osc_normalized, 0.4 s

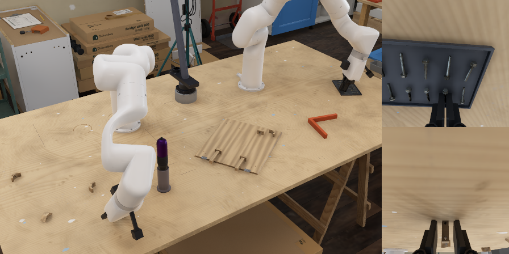R 551 -583 30, -56 -3 -83, 5 -100 0, 21. L 337 657 31, -12 -23 -97, 89 -45 0, 2. Camera 1516 -924 983, -71 45 -54, 53 85 0

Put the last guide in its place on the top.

[0.003, 0.001, 0.001, 0.000, 0.000, 0.000, 1.00, 0.000, 0.000, 0.000, 0.000, 0.000, 0.000, 1.00]
